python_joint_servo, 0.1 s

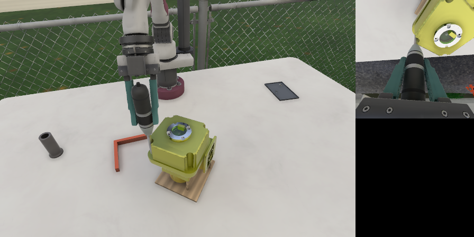R joints 15 25 83 -12 54 -19, 519 -132 270, 42 -8 -90, 21 98 2, 36. Camera 866 -125 561, -74 15 -65, 22 97 -4
arm.servo_j([0.263, 0.441, 1.448, -0.208, 0.941, -0.329])
arm.gripper.move(0.036)

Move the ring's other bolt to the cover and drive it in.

arm.servo_j([0.261, 0.447, 1.449, -0.217, 0.945, -0.325])
arm.gripper.move(0.000)
